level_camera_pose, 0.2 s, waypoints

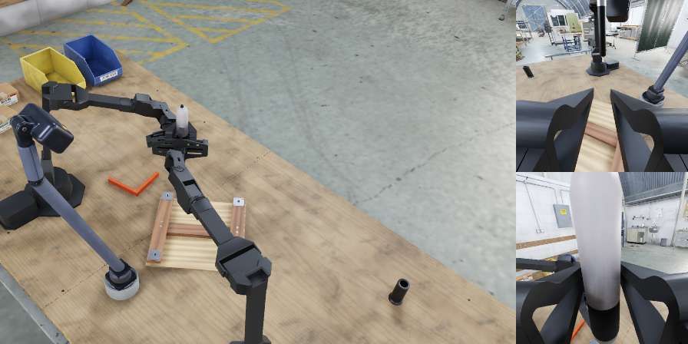R -125 894 1108, -5 2 100, 100 0 5, 32. L -149 1072 1156, 36 26 -90, -93 8 -35, 20. Camera 1339, 7 69 72, 99 -10 0
R469723527495502600600500505032 L463768539536526410407508465020

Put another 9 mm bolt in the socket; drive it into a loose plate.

R471726527495502600600500505021 L462772546535535413407525472020
